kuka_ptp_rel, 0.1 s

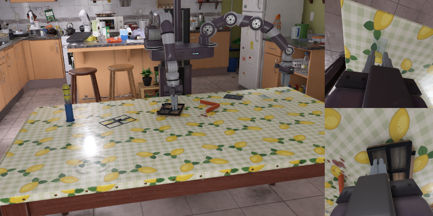R joints -3 52 31 73 6 16 22, 518 -154 41, 13 4 -99, -41 -91 -9, 5. L joints 63 66 22 49 0 44 31, 293 653 57, 0 0 -100, 100 8 -1, 24. Torso joints 752. Base. Camera 2105 -515 602, -93 17 -33, 19 98 -3

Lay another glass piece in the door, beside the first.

R: PTP_REL {A1 -0.06, A2 -0.30, A3 0.35, A4 0.43, A5 0.15, A6 -0.47, A7 -0.10}
R: GRIP(0.0)
